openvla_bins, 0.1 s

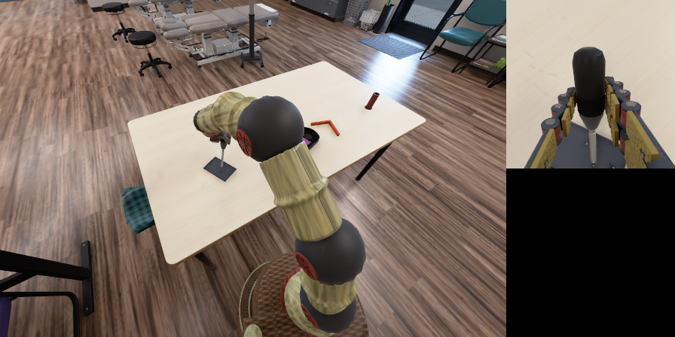R -148 -149 933, 8 7 99, 99 12 -9, 36. Base. Camera 793, 0 -59 -81

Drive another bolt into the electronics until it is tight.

128 130 129 128 128 128 0 128 128 128
